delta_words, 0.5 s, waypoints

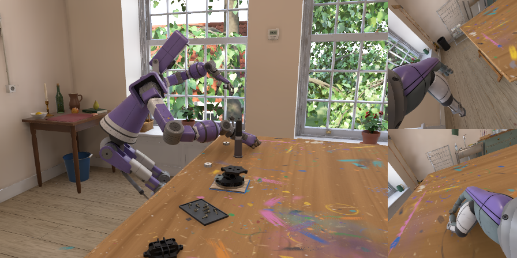R 337 480 1668, 50 64 59, 76 0 -64, 1, tips 18 35 106, 18 57 108, 6 45 63, -10 43 56. L 214 252 2207, 0 100 0, -98 0 22, 96, tips 15 11 123, 24 -102 125, 6 -104 125, -10 -40 65. Base. Camera 1256, 0 22 97, 100 1 0

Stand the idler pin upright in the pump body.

R down 5 away 1 close 1t501508495i502491495m500500500r500500500 L right 0t500500500i500498500m500500500r500499500 B500500500
